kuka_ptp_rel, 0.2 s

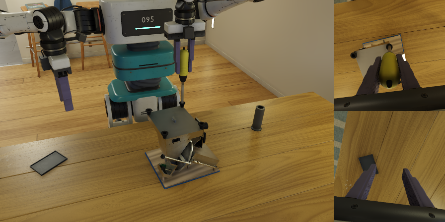R joints 109 70 -93 113 -78 101 -59, 394 -334 298, 0 0 -100, 97 23 0, 60. L joints 119 28 -94 111 -63 90 -97, 357 75 345, 1 0 -100, -2 100 0, 34. Torso joints 394. Base. Camera 1229 -258 753, -81 25 -53, 30 96 0

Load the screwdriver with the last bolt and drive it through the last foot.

L: PTP_REL {A1 -0.19, A2 -0.08, A3 -0.11, A4 -0.01, A5 -0.22, A6 -0.14, A7 0.01}
L: GRIP(23.8)
